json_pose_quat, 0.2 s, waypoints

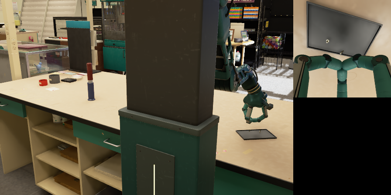R 578 -7 47, 6 10 -99, -46 89 6, 0, tips 0 -9 132, 8 4 132, -6 4 131. Base. Camera -713 -377 543, 77 57 -28, 60 -80 -1
{"arm": {"position": [0.578, -0.007, 0.047], "rotation": [0.042, -0.233, 0.971, 0.040], "gripper": 0.000, "thumb": [0.000, -0.009, 0.132], "index": [0.008, 0.004, 0.132], "middle": [-0.006, 0.004, 0.131]}, "base": [0.000, 0.000, 0.000]}

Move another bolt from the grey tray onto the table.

{"arm": {"position": [0.577, -0.008, 0.045], "rotation": [0.058, -0.156, 0.985, 0.055], "gripper": 0.011, "thumb": [0.000, -0.014, 0.136], "index": [0.013, 0.007, 0.136], "middle": [-0.012, 0.007, 0.136]}}
